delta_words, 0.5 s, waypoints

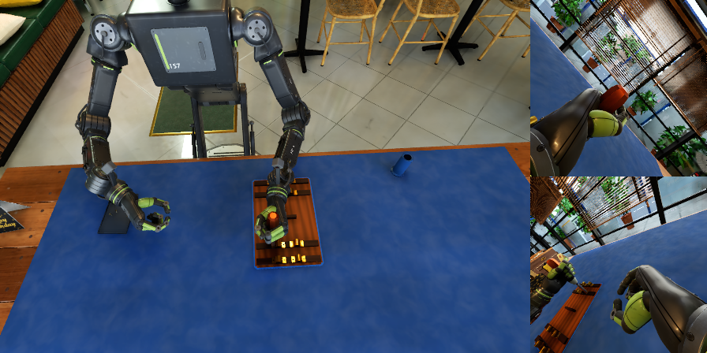R -288 698 312, 90 42 12, 13 1 -99, 2, tips 18 35 106, 19 59 108, 6 44 74, -10 40 66, -21 39 60. L -44 643 220, -74 -5 -67, -67 12 74, 0, tips 35 -64 102, 20 -37 68, 6 -36 68, -9 -32 64, -21 -30 62. Base. Camera 824, -2 85 53, 100 2 0

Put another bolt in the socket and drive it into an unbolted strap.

R down 1 tipaway 0 close 2t500500500i500500500m500500500r500500500l500500499 L left 2 tipaway 0t500498499i501491489m500490491r499488488l500489486 B500500500
